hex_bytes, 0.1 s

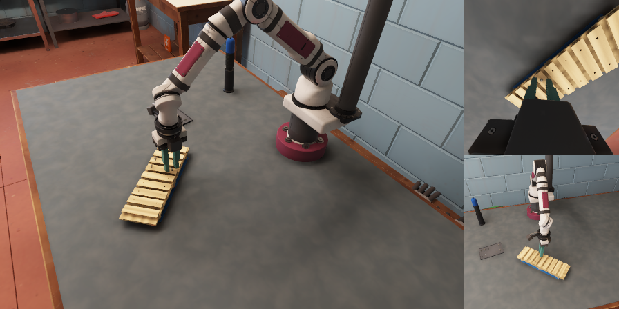R -150 633 669, -6 99 10, -83 1 -55, 18. Camera 685, 3 66 75, 100 -4 0

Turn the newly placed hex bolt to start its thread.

7F38048067FD8447EDC64
